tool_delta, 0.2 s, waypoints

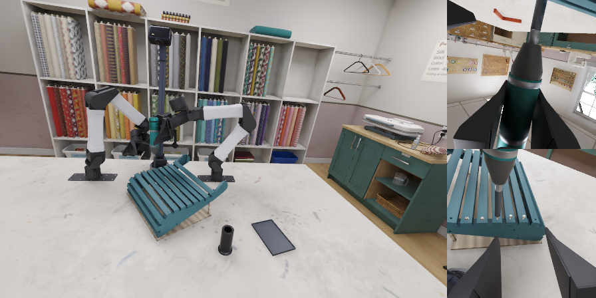R -334 412 860, 39 41 -83, -75 -38 -54, 62. L -271 326 813, -61 26 -75, 77 -1 -63, 37. Camera 556, 4 37 93, 99 -11 0

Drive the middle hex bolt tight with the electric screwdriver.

R500500500500500500499 L500500500500500500490
